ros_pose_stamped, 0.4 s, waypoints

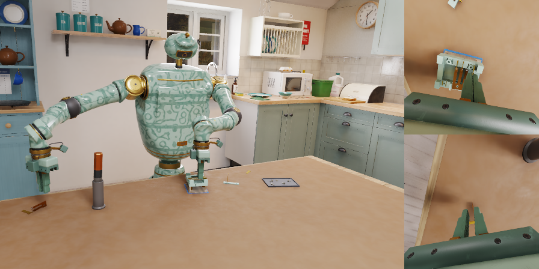R 404 -669 68, 3 2 -100, 82 58 4, 12. L 512 -88 69, 1 0 -100, 96 -27 1, 0. Base. Camera 1618 -724 549, -84 49 -23, 49 87 4
right_pose: {position: {x: 0.4042, y: -0.6694, z: 0.0680}, orientation: {x: 0.460, y: 0.888, z: 0.016, w: 0.009}}
right_gripper: {position: 0.0122}
left_pose: {position: {x: 0.5122, y: -0.0878, z: 0.0689}, orientation: {x: 0.798, y: 0.603, z: 0.003, w: 0.001}}
left_gripper: {position: 0.0000}
base: {forward: 0.0000, left: 0.0000, turn_left: 0.000}

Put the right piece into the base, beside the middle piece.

right_pose: {position: {x: 0.4045, y: -0.6696, z: 0.0677}, orientation: {x: 0.460, y: 0.888, z: 0.016, w: 0.009}}
left_pose: {position: {x: 0.5117, y: -0.0886, z: 0.0645}, orientation: {x: 0.802, y: 0.597, z: 0.003, w: 0.000}}
